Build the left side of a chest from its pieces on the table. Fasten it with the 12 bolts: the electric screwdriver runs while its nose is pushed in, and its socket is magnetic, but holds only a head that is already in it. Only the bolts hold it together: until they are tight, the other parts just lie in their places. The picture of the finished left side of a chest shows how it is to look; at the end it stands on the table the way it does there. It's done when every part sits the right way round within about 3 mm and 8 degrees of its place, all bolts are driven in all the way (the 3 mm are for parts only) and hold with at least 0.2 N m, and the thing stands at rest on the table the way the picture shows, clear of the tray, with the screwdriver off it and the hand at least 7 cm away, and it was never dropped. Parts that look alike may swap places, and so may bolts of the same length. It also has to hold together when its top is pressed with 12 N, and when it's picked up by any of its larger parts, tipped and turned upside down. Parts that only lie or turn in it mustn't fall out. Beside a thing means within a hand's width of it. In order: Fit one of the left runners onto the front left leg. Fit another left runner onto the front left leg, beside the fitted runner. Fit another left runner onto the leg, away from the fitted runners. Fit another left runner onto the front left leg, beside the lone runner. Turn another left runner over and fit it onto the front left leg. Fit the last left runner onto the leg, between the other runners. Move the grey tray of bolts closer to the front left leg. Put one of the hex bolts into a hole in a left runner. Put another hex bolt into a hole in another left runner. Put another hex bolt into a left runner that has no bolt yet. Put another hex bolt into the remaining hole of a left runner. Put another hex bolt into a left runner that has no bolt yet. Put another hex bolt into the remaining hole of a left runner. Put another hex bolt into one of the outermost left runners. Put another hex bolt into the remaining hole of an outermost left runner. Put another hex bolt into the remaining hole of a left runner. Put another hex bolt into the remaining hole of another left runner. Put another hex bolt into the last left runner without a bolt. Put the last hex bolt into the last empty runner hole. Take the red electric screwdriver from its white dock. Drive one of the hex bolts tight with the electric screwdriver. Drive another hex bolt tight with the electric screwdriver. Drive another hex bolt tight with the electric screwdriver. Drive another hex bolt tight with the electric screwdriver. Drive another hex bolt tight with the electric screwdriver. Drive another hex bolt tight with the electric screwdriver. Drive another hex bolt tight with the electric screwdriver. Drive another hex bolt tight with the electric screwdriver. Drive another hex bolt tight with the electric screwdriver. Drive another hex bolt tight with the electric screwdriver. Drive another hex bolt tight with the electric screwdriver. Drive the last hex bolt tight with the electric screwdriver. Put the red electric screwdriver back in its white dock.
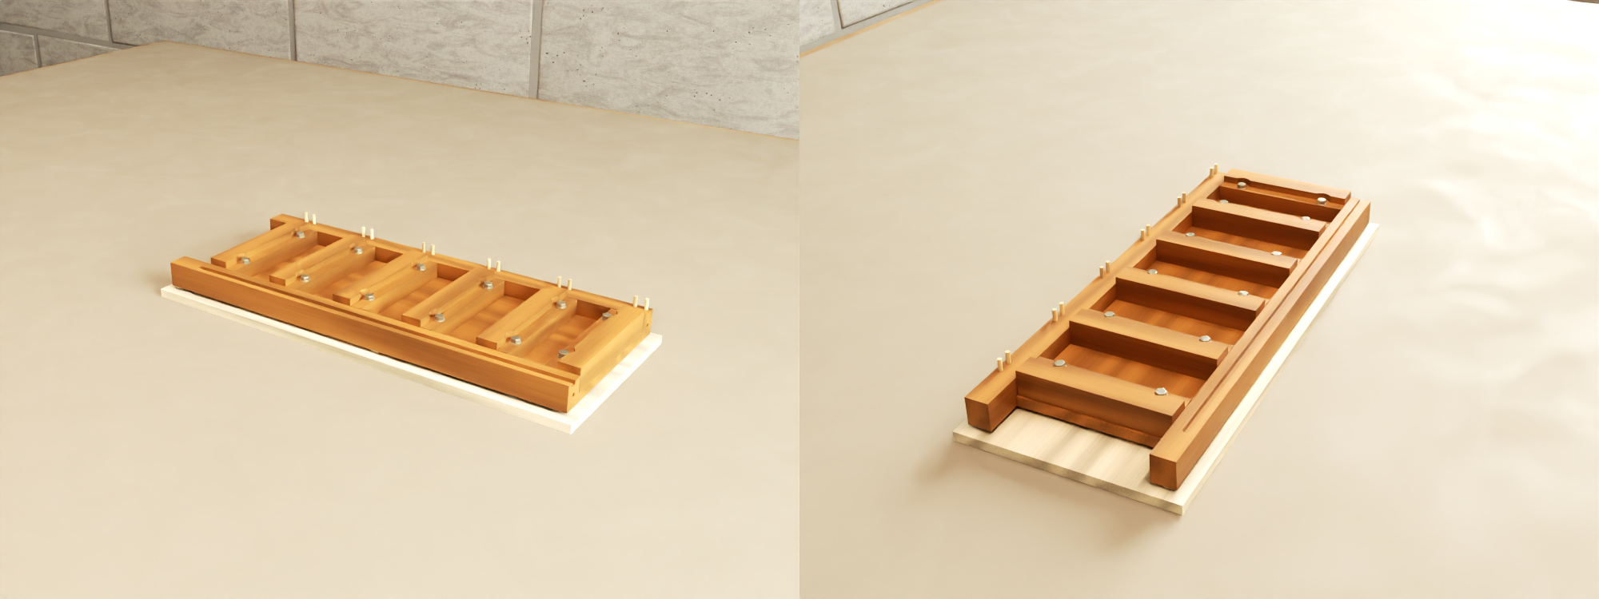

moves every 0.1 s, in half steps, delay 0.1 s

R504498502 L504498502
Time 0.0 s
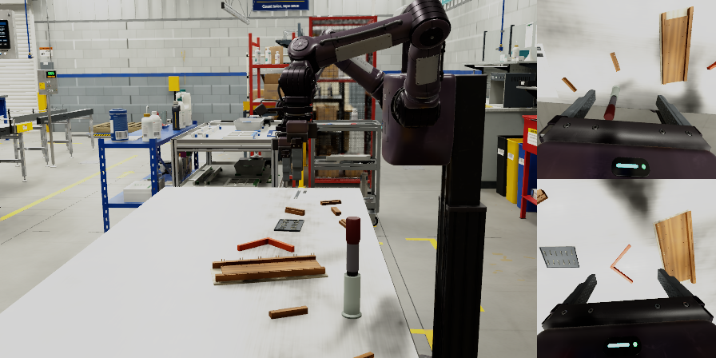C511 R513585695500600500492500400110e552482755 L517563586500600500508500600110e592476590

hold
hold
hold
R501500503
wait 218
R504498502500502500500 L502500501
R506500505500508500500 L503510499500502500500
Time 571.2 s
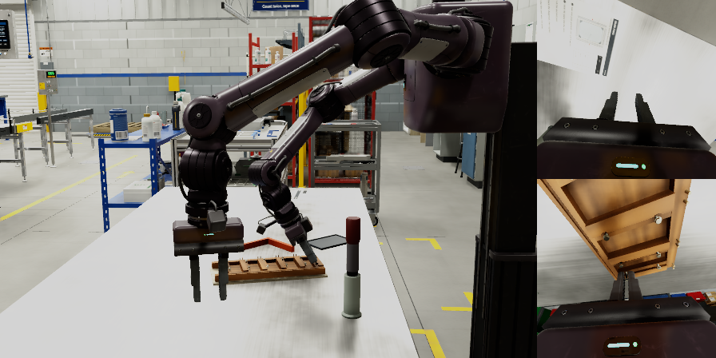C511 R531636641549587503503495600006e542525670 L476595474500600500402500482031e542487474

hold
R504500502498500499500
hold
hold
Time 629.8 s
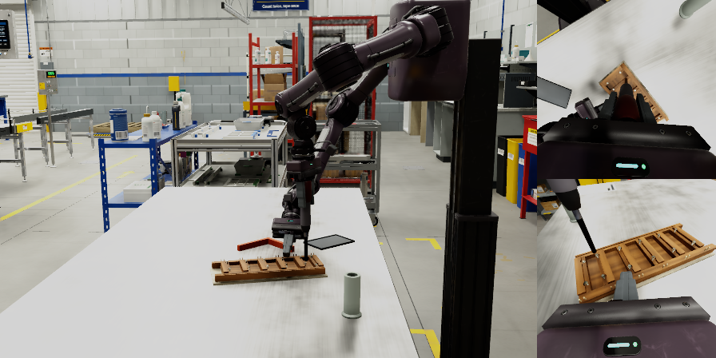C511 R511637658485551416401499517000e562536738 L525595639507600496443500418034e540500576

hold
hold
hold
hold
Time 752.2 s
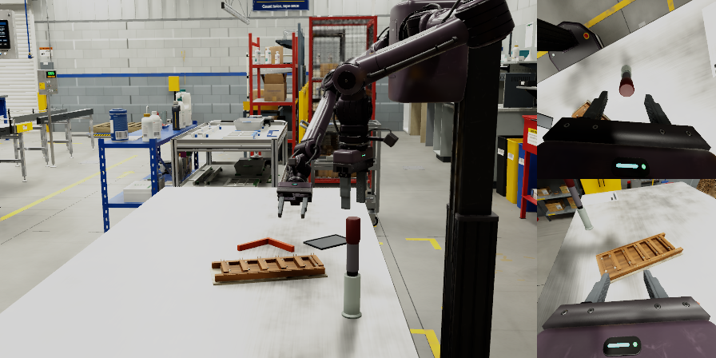C511 R516613680485553416401500517061e561515773 L548579571501600499443500418066e607478540

done
